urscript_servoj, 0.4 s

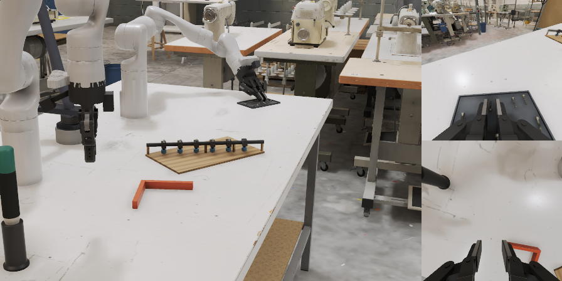R joints 3 15 37 121 -12 48 68, 349 -481 931, 0 -1 -100, -45 89 -1, 34. L joints -102 89 -70 83 24 53 91, 445 677 790, 66 -52 -54, -62 -78 0, 11. Camera 946 -1486 1326, -30 90 -31, 95 32 1
servoj([0.0483, 0.2535, 0.6467, 2.1151, -0.2052, 0.8301, 1.1916]) # right
rq_move(153) # right
servoj([-1.7873, 1.5601, -1.2251, 1.4561, 0.4164, 0.9234, 1.5859]) # left
rq_move(221) # left

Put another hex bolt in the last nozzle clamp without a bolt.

servoj([-1.7844, 1.5702, -1.2199, 1.4506, 0.4202, 0.9186, 1.5919]) # left
